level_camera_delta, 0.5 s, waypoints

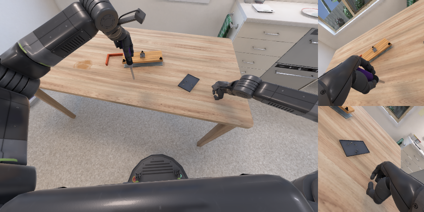R 325 499 383, -1 100 0, 7 0 100, 1, tips 17 36 106, 18 59 108, 7 44 74, -10 40 66, -21 39 60. L -135 300 467, 6 100 0, 7 -1 -100, 19, tips 13 -27 123, 24 -57 124, 7 -66 125, -10 -44 56, -22 -42 51. Base. Head -3 53. Camera 556, 0 85 53, 100 0 0

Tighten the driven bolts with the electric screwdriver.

R500500500500500500501t500500500i500500500m500500500r500500500l500500500 L500499493496501501484t503480494i498507497m499514494r500500500l501501501 B500500500
